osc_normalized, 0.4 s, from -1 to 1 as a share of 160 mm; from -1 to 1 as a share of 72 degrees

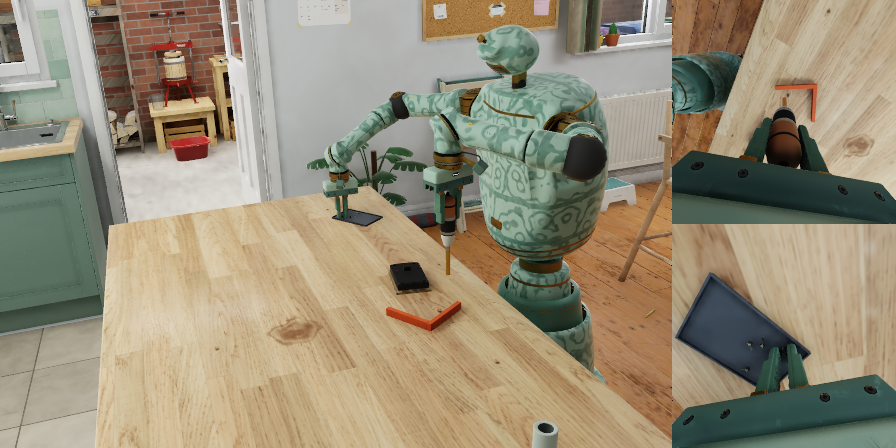R 478 -461 776, 0 0 -100, 100 -7 0, 11. L 445 264 1013, 0 -2 -100, 97 25 0, 35. Base. Camera 1096 1550 1566, -26 -89 -37, -95 31 -6

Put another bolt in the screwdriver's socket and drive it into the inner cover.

[-0.001, 0.001, -0.004, 0.000, 0.000, 0.000, 0.80, 0.000, 0.000, 0.000, 0.000, 0.000, 0.000, 0.99, 0.000, 0.000, 0.000]
